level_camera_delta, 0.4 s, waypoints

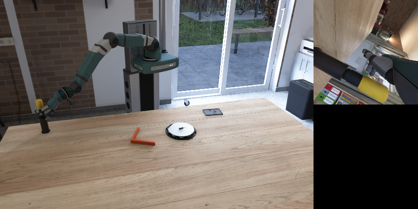R -657 657 1264, -94 33 -9, 9 -4 -100, 0, tips 65 96 79, 23 80 105, 5 84 111. Base. Camera 803, 0 45 90, 100 1 0

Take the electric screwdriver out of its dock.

R461515517500505500500t500500500i500500500m500500500
